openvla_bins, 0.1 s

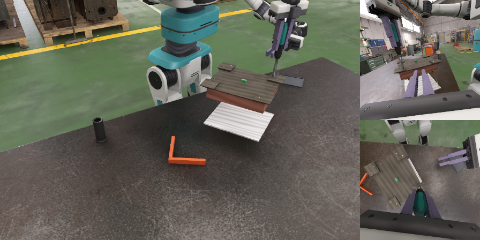R 372 -278 1185, -2 76 64, 92 -24 32, 27. L 393 -288 1372, -69 53 -49, -72 -41 56, 13. Base. Camera 802, 0 -81 -59

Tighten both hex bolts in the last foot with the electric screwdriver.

128 128 128 129 144 139 0 128 128 128 128 128 128 25 128 128 128
